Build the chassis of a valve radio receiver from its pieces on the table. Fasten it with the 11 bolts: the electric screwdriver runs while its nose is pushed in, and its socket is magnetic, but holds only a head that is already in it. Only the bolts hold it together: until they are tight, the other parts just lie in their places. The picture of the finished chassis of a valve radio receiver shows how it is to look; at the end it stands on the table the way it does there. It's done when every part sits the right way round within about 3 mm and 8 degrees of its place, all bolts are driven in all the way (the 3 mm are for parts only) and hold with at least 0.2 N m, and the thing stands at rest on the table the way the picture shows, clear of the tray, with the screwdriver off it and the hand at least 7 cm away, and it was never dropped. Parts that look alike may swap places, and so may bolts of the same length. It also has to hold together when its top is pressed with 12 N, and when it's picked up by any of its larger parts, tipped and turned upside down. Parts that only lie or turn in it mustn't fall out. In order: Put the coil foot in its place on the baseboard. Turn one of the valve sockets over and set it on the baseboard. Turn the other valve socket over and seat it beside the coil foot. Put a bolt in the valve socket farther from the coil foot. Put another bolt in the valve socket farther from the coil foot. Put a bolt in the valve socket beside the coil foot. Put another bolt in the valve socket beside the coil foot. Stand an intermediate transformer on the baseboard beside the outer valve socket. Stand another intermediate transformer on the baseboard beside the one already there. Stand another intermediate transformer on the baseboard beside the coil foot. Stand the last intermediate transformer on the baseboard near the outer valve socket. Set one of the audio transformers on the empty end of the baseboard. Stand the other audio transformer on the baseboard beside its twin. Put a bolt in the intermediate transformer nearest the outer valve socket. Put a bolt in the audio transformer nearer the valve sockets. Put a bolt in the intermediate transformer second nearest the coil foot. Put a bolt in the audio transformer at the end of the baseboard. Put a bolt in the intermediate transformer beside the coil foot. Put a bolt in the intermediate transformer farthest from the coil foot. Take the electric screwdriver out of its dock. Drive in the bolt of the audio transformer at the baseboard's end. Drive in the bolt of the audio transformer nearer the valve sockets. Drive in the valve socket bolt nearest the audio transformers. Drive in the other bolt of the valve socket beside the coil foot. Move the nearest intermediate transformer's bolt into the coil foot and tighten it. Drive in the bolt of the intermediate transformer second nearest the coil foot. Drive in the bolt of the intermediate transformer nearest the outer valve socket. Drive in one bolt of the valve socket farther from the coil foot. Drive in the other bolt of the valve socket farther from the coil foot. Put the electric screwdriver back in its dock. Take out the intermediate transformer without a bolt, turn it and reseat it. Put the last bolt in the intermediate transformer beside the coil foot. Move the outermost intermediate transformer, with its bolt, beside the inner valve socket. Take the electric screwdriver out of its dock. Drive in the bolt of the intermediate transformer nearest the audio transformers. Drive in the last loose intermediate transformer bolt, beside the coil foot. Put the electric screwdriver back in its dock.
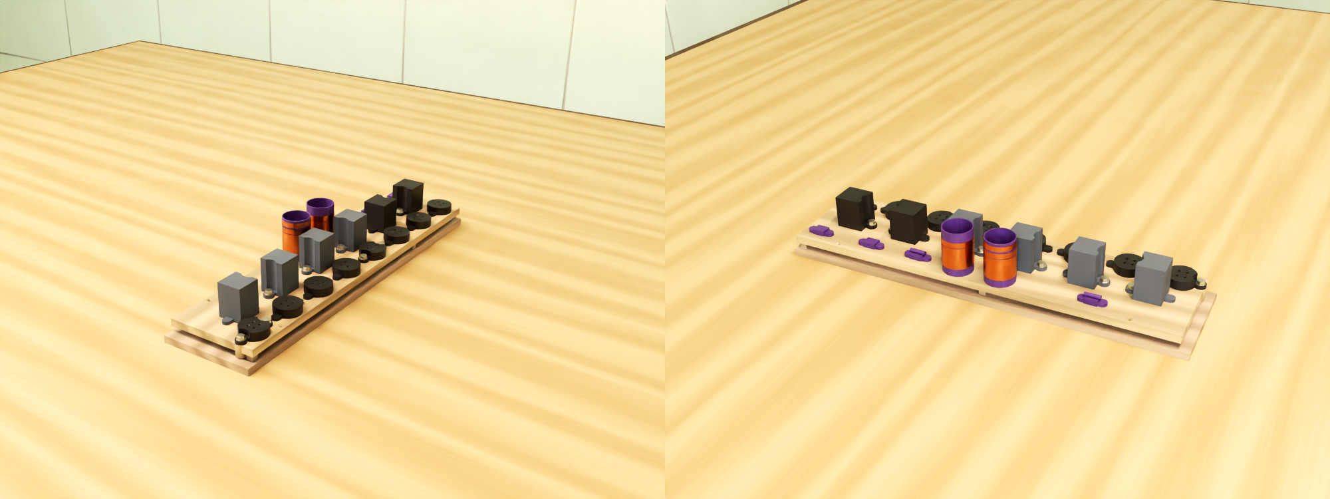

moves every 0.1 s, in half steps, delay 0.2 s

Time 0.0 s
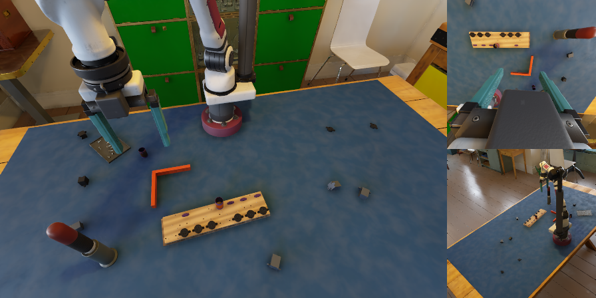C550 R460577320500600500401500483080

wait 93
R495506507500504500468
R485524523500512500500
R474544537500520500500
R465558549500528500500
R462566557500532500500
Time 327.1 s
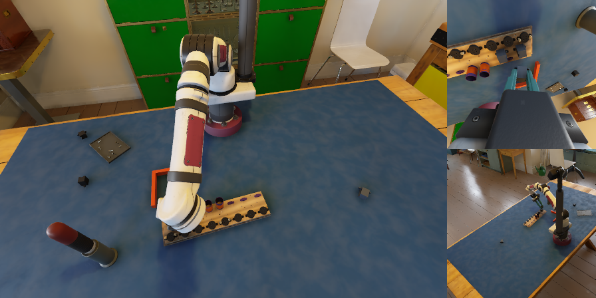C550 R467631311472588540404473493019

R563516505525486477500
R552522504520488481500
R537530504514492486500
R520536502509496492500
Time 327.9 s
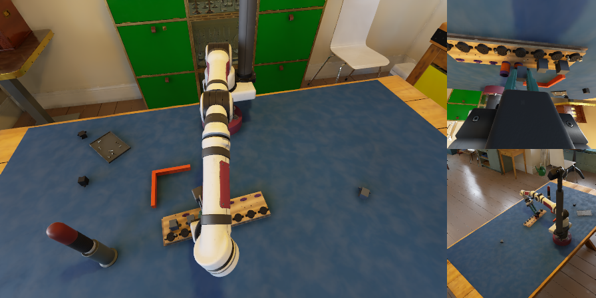C550 R486640313484579559403500474019

hold
R499502498
hold
R500500500
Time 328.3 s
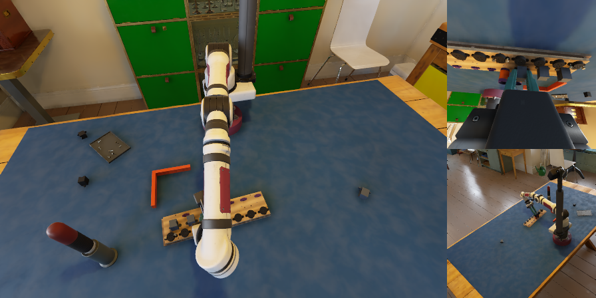C550 R486645313484579559403499474019

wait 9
R500502500
hold
R500504500
hold
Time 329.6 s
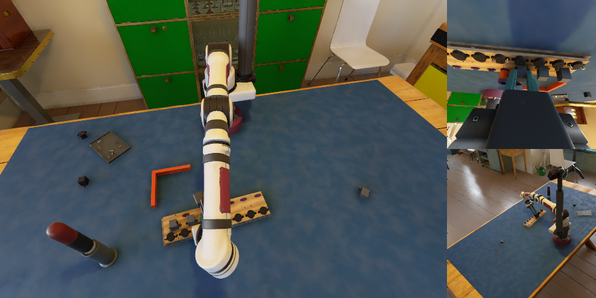C550 R486645312484579559403499474019

R503504500
R503504500
R500504500
R500504500
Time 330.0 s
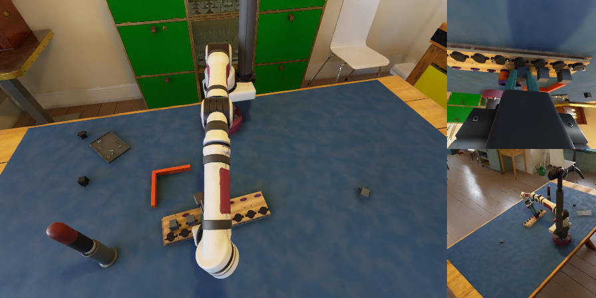C550 R486646313484579559403499474019

R500504500
hold
hold
hold
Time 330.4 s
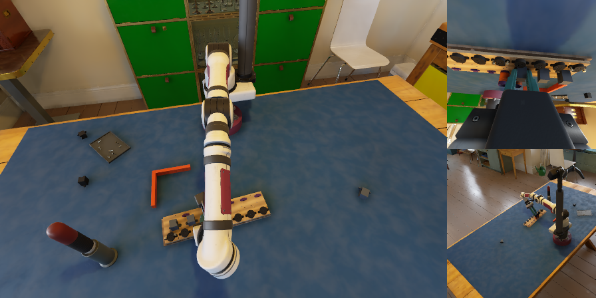C550 R486646312484579559403499474019

hold
hold
hold
hold
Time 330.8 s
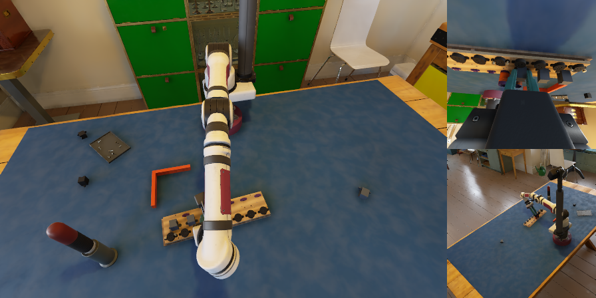C550 R486646312484579559403499474019

hold
hold
hold
hold
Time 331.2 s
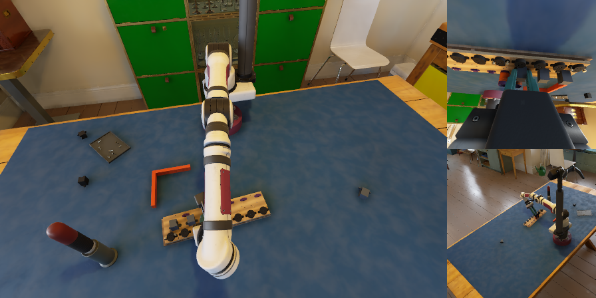C550 R486646312484579559403499474019

hold
hold
hold
hold
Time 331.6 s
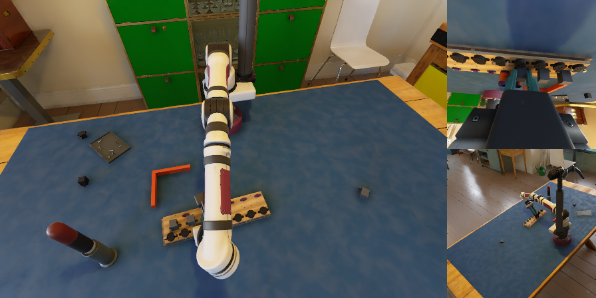C550 R486646312484579559403499474019

hold
hold
hold
hold
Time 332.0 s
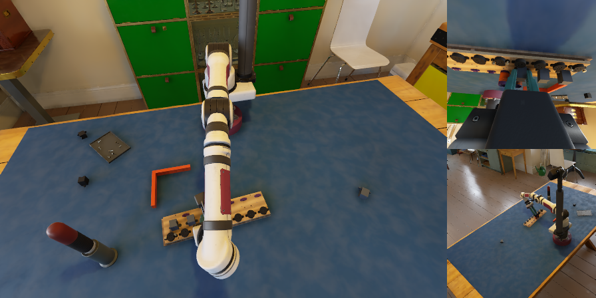C550 R486646312484579559403499474019

hold
hold
hold
hold
hold
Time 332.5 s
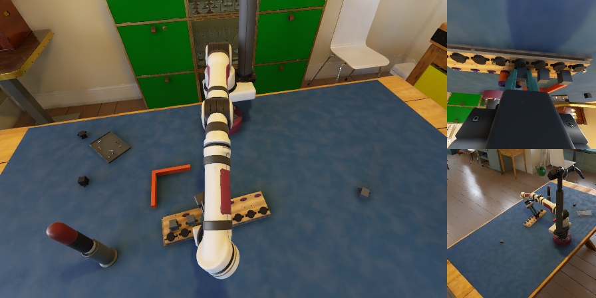C550 R486646312484579559403499474019

hold
hold
hold
hold
hold
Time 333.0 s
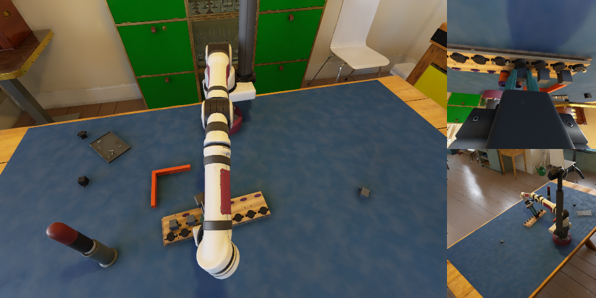C550 R486646312484579559403499474019

hold
hold
hold
hold
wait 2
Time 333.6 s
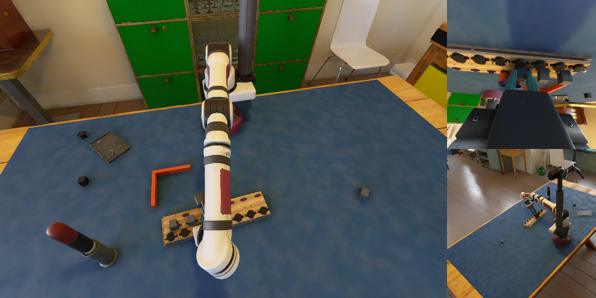C550 R486646312484579559403499474019

hold
hold
hold
hold
hold
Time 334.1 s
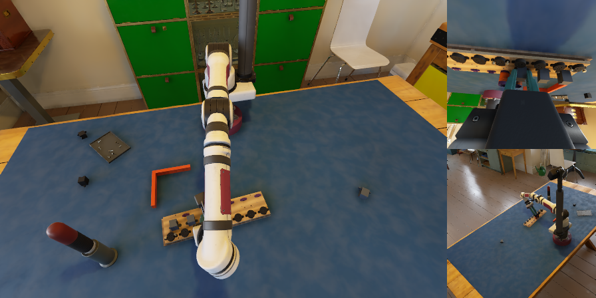C550 R486646312484579559403499474019

hold
hold
R500502500500500500514
R500502500500500500510
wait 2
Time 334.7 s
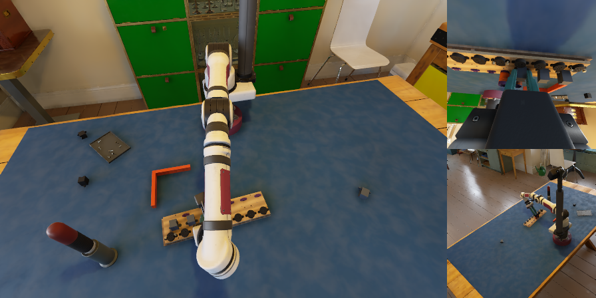C550 R486646312484579559403499474022

R500492500
R500472500
R501454502
R501448502
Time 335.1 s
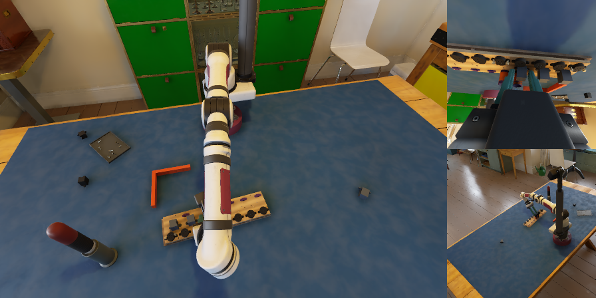C550 R486645312484579559403499474029

R516454497497504500500
R547468485493510501500
R576482476488514502518
R596494472486518501500
